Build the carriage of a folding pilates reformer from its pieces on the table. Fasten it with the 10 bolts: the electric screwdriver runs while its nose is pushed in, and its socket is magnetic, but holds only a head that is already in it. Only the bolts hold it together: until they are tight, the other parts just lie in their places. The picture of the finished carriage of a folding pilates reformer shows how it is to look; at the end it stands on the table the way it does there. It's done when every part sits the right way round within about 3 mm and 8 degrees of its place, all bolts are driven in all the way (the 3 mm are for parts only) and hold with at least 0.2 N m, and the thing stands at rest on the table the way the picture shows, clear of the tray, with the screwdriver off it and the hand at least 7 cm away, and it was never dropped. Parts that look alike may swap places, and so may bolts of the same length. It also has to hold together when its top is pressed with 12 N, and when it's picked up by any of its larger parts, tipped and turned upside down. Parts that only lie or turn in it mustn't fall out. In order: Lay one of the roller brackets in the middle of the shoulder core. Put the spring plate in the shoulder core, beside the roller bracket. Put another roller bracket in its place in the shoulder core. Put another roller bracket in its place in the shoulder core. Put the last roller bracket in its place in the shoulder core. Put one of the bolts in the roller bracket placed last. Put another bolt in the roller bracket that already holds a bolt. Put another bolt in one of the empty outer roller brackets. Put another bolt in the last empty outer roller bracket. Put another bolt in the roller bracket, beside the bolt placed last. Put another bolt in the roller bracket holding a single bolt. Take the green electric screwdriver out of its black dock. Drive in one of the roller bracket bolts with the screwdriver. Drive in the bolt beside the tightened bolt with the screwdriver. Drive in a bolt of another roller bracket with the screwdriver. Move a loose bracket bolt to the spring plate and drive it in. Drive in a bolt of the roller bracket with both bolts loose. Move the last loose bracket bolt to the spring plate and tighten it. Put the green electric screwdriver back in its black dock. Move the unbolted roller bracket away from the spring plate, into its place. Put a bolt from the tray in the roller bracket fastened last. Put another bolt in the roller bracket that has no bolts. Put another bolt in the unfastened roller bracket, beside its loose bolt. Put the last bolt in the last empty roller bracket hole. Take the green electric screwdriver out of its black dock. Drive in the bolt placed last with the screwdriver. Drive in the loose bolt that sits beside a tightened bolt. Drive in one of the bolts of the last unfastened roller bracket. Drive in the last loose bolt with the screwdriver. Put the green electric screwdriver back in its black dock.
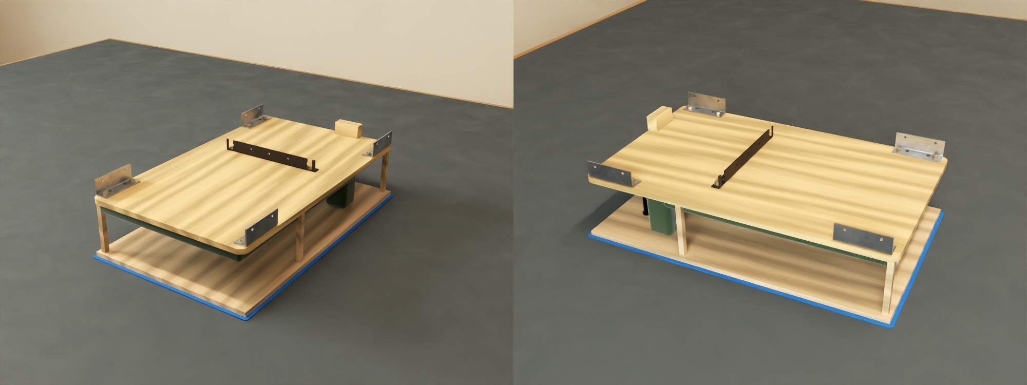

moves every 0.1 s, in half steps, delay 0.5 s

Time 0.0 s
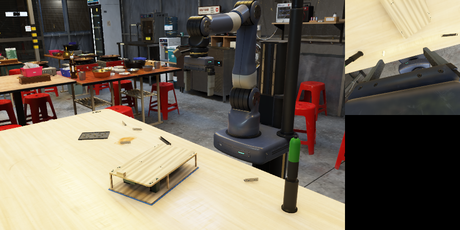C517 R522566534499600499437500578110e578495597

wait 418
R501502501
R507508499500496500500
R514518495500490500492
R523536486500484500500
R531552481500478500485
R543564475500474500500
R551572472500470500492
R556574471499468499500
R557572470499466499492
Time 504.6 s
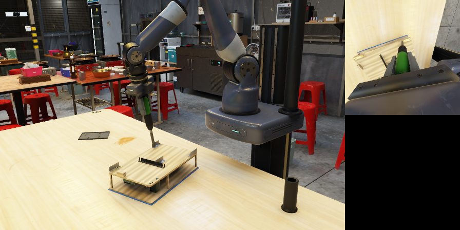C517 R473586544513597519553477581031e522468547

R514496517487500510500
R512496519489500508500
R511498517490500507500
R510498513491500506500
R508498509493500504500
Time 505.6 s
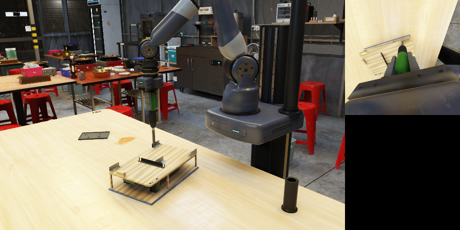C517 R478584551500600502555498584031e533462555

hold
hold
hold
hold
R503502500
R504506499
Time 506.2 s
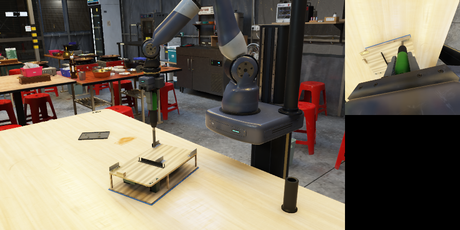C517 R478584552499600500555501584031e534462556

R504508499
R501508499499500499500
hold
R503506500
hold
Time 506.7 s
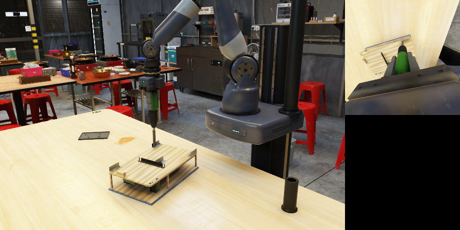C517 R479585552499600500555501584031e533462556

R503506500
R501508499
hold
hold
hold
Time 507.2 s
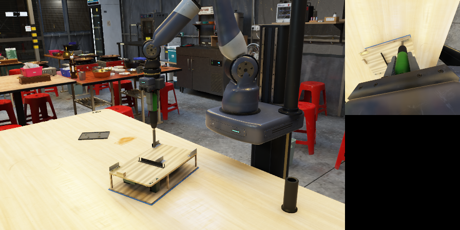C517 R479585552498600500555501584031e533462555

hold
R503508500
hold
hold
hold
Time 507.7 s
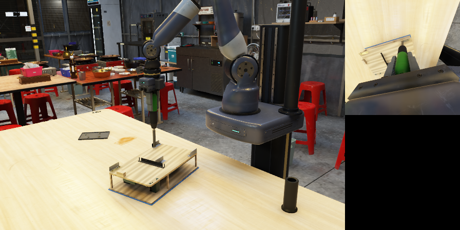C517 R479585552499600500555501584031e533462555

hold
R501508499
hold
hold
R503508500
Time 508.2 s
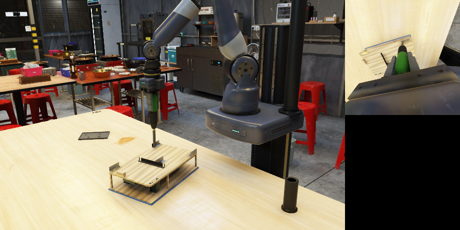C517 R479586552499600500555501584031e533462555

hold
hold
hold
hold
hold
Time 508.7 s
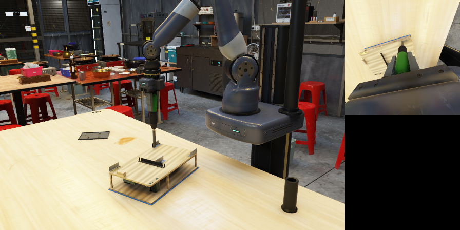C517 R479586552499600500555501584031e532462555

R503508500
hold
hold
R503508497
hold
